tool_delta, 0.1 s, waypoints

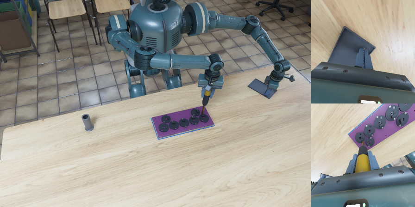R 262 852 768, 1 100 0, -99 1 12, 30. L 676 1016 935, 0 100 0, -41 0 -91, 2. Base. Camera 1031, 1 77 64, 100 -1 0

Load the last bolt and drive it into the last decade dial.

R500500499500499501470 L500499494499500500498 B500500500
